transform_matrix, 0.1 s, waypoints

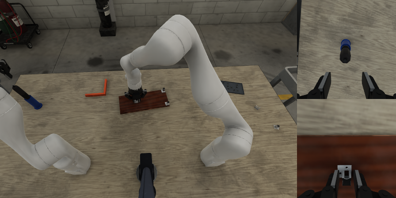R 414 43 45, 0 0 -100, 13 -99 0, 24. L 419 667 286, 0 0 -100, 22 -98 0, 51. Camera -90 -4 813, 55 -3 -84, -5 -100 0
right matrix: 0.991 0.130 0.002 0.414 0.130 -0.991 0.001 0.043 0.002 -0.001 -1.000 0.045; gripper: 0.024
left matrix: 0.976 0.216 -0.001 0.419 0.216 -0.976 -0.001 0.667 -0.001 0.001 -1.000 0.286; gripper: 0.051

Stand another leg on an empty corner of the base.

right matrix: 0.991 0.131 0.002 0.414 0.131 -0.991 0.002 0.043 0.002 -0.001 -1.000 0.056
left matrix: 0.976 0.216 -0.001 0.419 0.216 -0.976 -0.002 0.667 -0.001 0.001 -1.000 0.286
